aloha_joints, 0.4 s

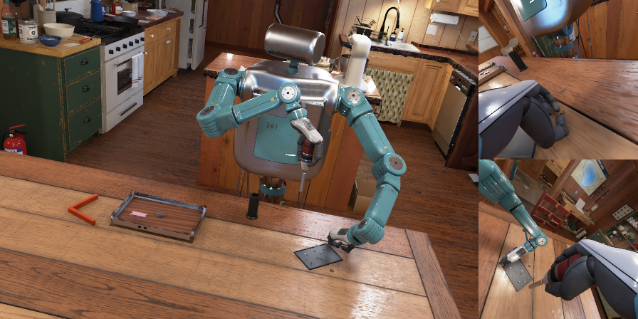R joints 82 4 -59 104 58 -91 32, 429 95 346, 3 0 -100, 59 81 2, 25, tips 15 24 124, 24 65 125, 6 64 125. L joints 55 37 -70 59 99 -92 -98, 382 285 -4, -30 17 -94, 49 87 1, 2, tips 18 -34 106, 19 -60 108, 7 -43 75. Torso joints 318. Base. Camera 1667 0 911, -89 -9 -44, -16 98 12
[0.953, 0.651, -1.220, 1.032, 1.720, -1.611, -1.702, 0.02, 0.018, -0.034, 0.106, 0.019, -0.060, 0.108, 0.007, -0.043, 0.075, 1.440, 0.077, -1.030, 1.812, 1.019, -1.590, 0.553, 0.26, 0.015, 0.024, 0.124, 0.024, 0.065, 0.125, 0.006, 0.064, 0.125, 0.318, 0.000, 0.000, 0.000]

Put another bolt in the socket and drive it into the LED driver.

[0.950, 0.649, -1.221, 1.027, 1.718, -1.609, -1.706, 0.00, 0.018, -0.038, 0.106, 0.018, -0.055, 0.107, 0.007, -0.043, 0.075, 1.441, 0.076, -1.028, 1.810, 1.020, -1.591, 0.553, 0.11, 0.017, 0.058, 0.111, 0.021, 0.051, 0.120, 0.006, 0.050, 0.119, 0.318, 0.000, 0.000, 0.000]
